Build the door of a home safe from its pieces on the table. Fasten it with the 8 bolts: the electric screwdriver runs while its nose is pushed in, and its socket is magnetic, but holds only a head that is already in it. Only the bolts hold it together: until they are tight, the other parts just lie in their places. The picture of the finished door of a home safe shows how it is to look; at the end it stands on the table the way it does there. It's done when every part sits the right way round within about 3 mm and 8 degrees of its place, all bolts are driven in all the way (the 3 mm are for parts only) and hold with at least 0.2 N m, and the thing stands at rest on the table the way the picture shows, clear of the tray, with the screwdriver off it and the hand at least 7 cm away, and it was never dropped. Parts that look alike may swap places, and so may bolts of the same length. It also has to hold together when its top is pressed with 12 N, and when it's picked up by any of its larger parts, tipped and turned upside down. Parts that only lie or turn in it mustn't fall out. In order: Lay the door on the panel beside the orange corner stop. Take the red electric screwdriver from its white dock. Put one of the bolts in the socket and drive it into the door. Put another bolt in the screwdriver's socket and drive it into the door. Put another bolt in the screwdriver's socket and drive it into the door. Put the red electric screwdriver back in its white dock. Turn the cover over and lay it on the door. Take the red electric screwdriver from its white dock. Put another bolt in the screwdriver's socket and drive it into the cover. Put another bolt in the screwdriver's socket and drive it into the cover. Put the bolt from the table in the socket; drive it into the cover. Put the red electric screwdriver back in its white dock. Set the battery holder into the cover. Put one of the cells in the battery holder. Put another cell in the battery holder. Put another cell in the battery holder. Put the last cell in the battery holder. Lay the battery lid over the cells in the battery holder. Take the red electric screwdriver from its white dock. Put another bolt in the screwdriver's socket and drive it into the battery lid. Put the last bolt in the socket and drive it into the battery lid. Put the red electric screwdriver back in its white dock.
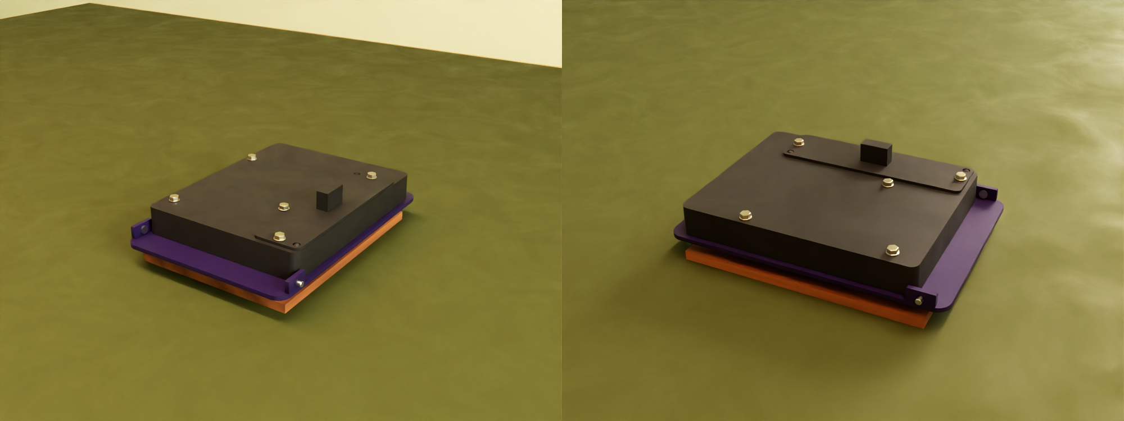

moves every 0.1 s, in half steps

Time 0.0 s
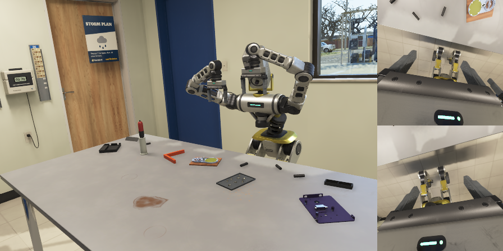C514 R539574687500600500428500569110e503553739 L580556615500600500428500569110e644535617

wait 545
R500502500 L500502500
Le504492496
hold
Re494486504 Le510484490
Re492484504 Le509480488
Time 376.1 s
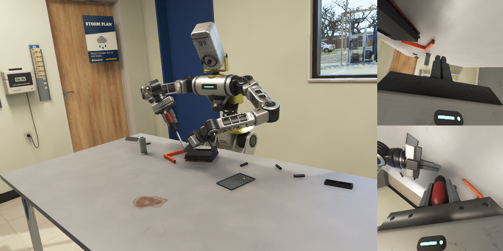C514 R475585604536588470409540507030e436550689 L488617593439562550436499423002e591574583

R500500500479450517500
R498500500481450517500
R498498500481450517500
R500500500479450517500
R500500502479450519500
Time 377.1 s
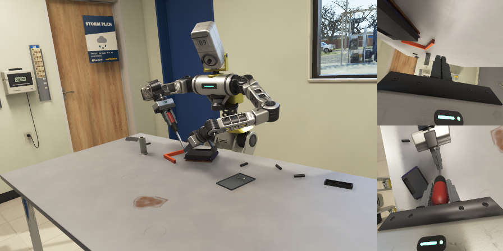C514 R475585604536588470438498421030e436552689 L487617593439562550436499423001e590573583

R500498498481452517500
R500500498486468511500
hold
hold
R500500500
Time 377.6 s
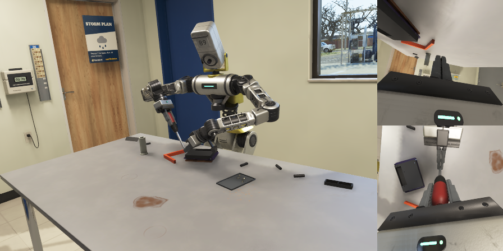C514 R475585604536588470459486410030e436553688 L488617593439562550436499423001e591573583

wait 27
R500498500
hold
hold
hold
hold
hold
hold
L500500500500500500515
L500500500500500500508
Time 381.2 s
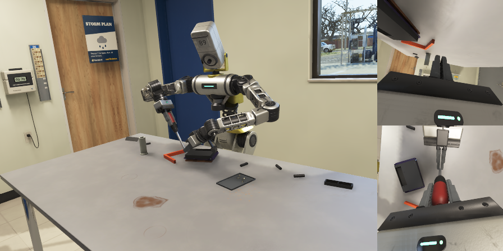C514 R475585604536588470459486410030e436553688 L487617593439562550436499423016e591573583

hold
hold
hold
R498496502
R498490504 L502498500
R500486508502500502500 L506496496
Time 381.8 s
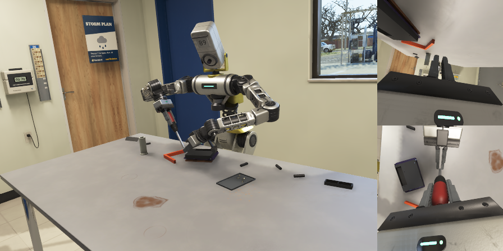C514 R474584605536588469459486410030e436553689 L488617593439562550436499423008e591573583

R509486516506500508500 L516496489496502500500
R523490525513500513500 L527496481490508500500
R540498534519500521500 L539498472482516503505
R556508541525500529500 L548502464472524505500
R564516543528500533500 L556508459462532506500
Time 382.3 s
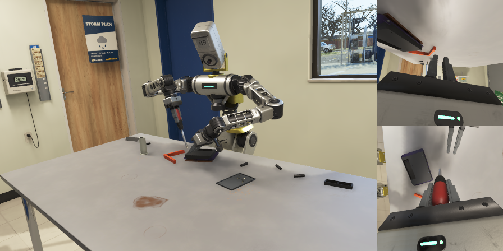C514 R484584613518597485461493408030e439547684 L497617586444568547427486434013e595571583

R564522541525500531500 L560512457454542504500
R552528534521500525500 L562516457450548504500
R537532524515500517500e531490469 L564518457450550504500
R523532515511498512500 L564518455452554502500
R510528508 L564516455454556498500
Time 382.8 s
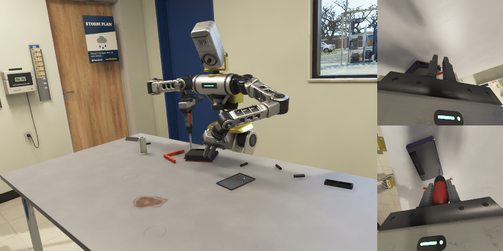C514 R495592620500600500462500407030e448543675 L514621575461585534408464485013e602566584

R502526502 L564518455456556498500
R500516500 L564516455460558496500
R502510500 L564518457464562494504
L564516457466562492500
R500500500 L564516457465562490500
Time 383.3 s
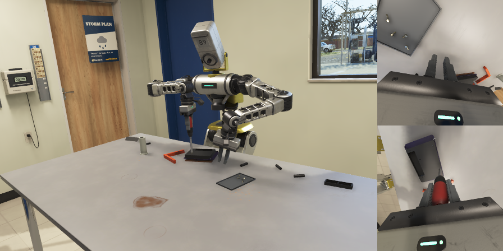C514 R495596620500600500462500407030e448545675 L531625563480596518416474547017e606563585

L564514457469564485500
L560516459473562485500
L556518461477556485500
L547522468481546487503
L533528476488534491500
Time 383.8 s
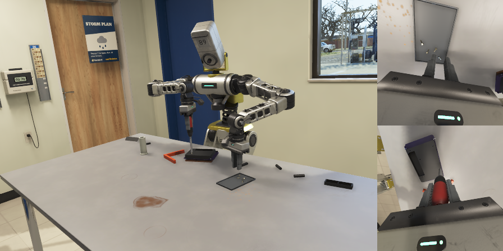C514 R495596620500600500462500407030e448545675 L545629554497600503445495584020e609561586

L521532485492522494495
L510532492496510496500
L502526498
L498518500
L500512500
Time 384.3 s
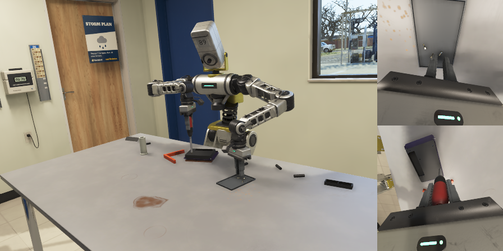C514 R495596620500600500462500407030e448545675 L548637552500600500454500589015e609563586

hold
hold
hold
hold
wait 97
R500500500 L500500500500502500493
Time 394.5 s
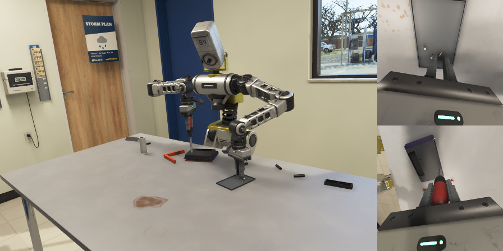C514 R495596620500600500462500407030e448545675 L548637552500600500454500589013e609564586

R500502500 L502504498
R500504502 L502508498
R500504500 L500510500
R500502500 L500510500e498496496
R500502500 L500510500
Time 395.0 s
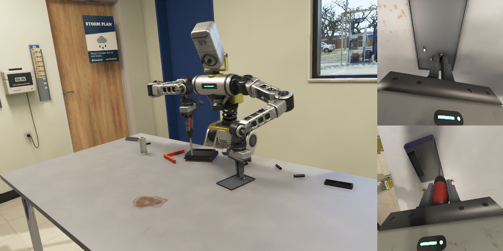C514 R495597620500600500462500407030e448546675 L548640552500600500454500589007e608564586

L500506498
L500504500
L500504500
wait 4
R500500500
R500502500
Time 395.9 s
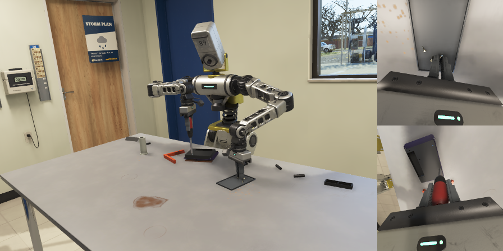C514 R495597620500600500462500407030e448546675 L548640551500600500454500589007e608564585

R500504500
hold
hold
hold
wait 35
L500502500500500500493
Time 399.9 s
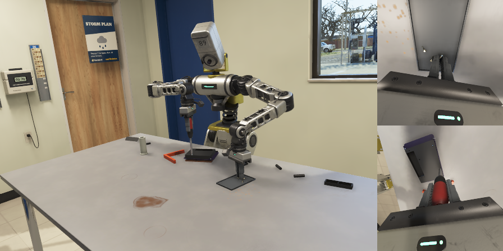C514 R495598620500600500462500407030e448547675 L548640551500600500454500589005e608564585

R500502500
R500504500
R500508500
R500508500 L500502502
R500512500
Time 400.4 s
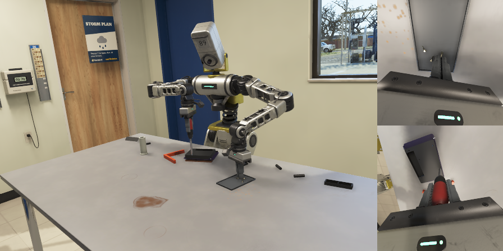C514 R495599620500600500462500407030e448547675 L548640552500600500454500589002e608564585

R500512500
hold
hold
L500498500
L500494500
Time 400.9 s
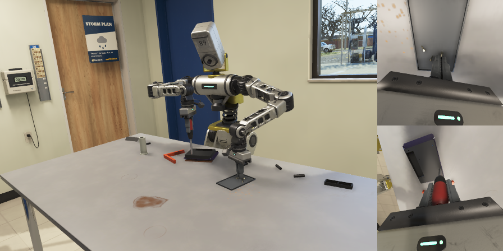C514 R495600620500600500462500407030e448548675 L548640552500600500455500589002e608564585

R500508500 L500488498
L500484498
R500510500 L500482498
L498484500
L498490500
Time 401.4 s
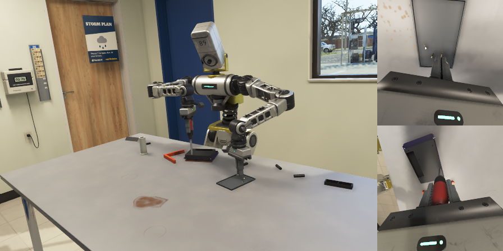C514 R495600620500600500462500407030e448548675 L548637552500600500454500589002e609562586

hold
hold
hold
hold
R500510500
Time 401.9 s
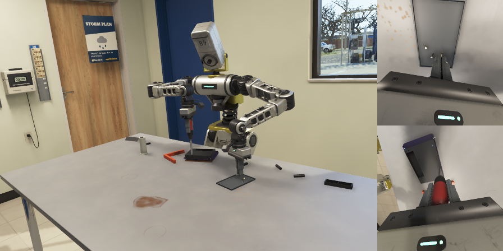C514 R495600620500600500462500407030e448548675 L548636552500600500454500589002e609562585

hold
hold
hold
hold
hold
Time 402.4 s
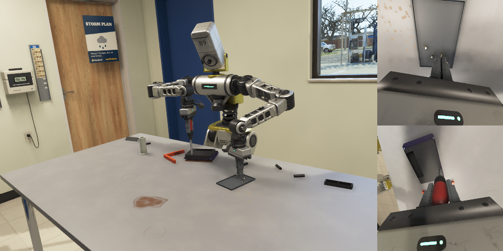C514 R495600620500600500462500407030e448548675 L548636552500600500454500589002e609562585

hold
hold
R500510500
hold
hold
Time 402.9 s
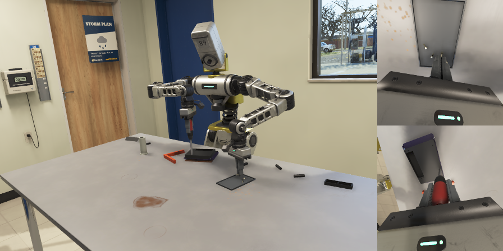C514 R495600620500600500462500407030e448548675 L548636552500600500454500589002e609562585

hold
hold
hold
R500510500
hold
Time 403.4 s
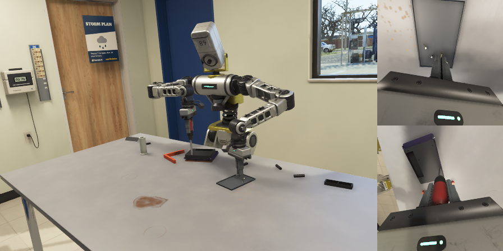C514 R495600620500600500462500407030e448548675 L548636552500600500454500589002e609562585

hold
hold
hold
hold
R500508500500502500500
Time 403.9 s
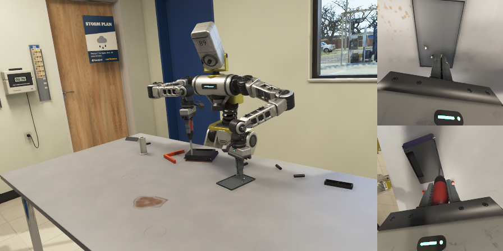C514 R495601620500600500462500407030e448548675 L548636552500600500454500589002e609562585

R500504500
R500498500
R500496500500496500500e500490500
R500496500500494500500
R500494500500494500500
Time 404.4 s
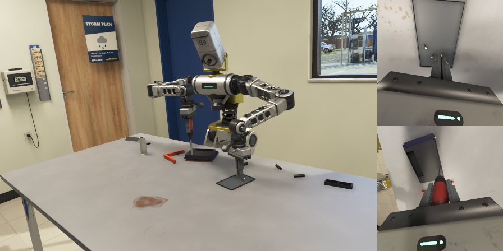C514 R495600620500600500464500407030e448547675 L548636552500600500454500589002e609562585

R500492500
R500488500
R500488500
hold
hold
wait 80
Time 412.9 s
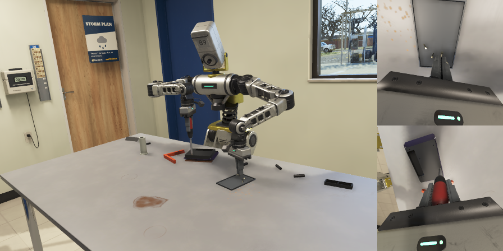C514 R495598620500600500465500406030e448546675 L548636552500600500454500589002e609562585

R500494500 L498498502
R500486502 L494492504502504502500
R498476500498500498500 L484486511502510506500
R490464494496500494500 L469482521505516512500
R477456489492502490500 L452478534509526518500
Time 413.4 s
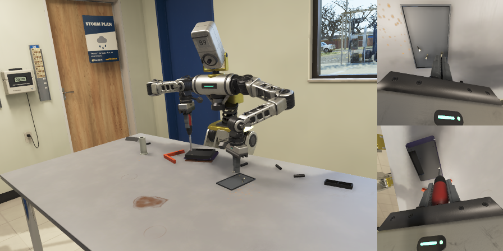C514 R494593620502600498465499406030e447544676 L544634554496600502461497592002e609561585

R463450484487502483500 L432476547513536523500
R451448478481502477500 L421476556515542527500
R437450471477502469500 L415476560513546531500
R432458467474502467500 L413476560512546535500
R438466465475502469500 L413476562510544538500
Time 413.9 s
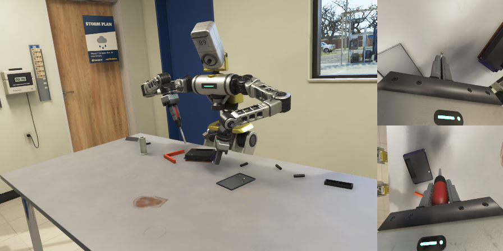C514 R478580612527594479462490408030e437546687 L521627570472594521506480598002e604564584

R453478470479502477500 L413474562508544540500
R471490479485502485500 L413474562506544542500
R485500485492502490500 L415474560502542542500
R491504488496502492500e498504504 L417474560500538542500
R496506490496500494500 L421476556500534542500
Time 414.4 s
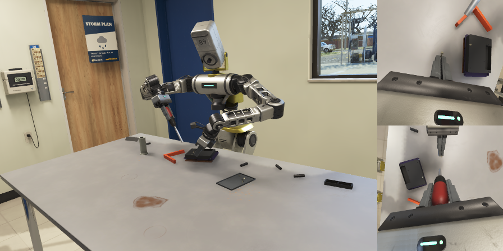C514 R472579607538587469459486410030e435551691 L498620586450578538548488587002e596570583

R500508494 L432480547500530538500
R504510494 L448486536499524528500
R504508496 L465488526499516520500
R504506498 L479492517499508512500
R504506498 L492496506500504506500
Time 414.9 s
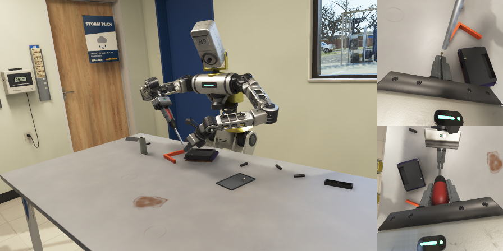C514 R473581606538587468459485410030e435552691 L487616594442567547563500578002e589576584

hold
hold
hold
hold
L500500500
hold
hold
R500500500
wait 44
R498504500
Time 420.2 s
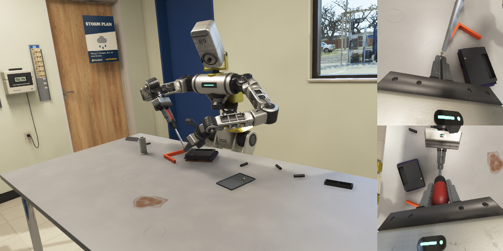C514 R473582606538587468459485410030e435553691 L487616593442567547563500577002e589576584

R498510498
R500512498
R502510496
R502508496
R502506498
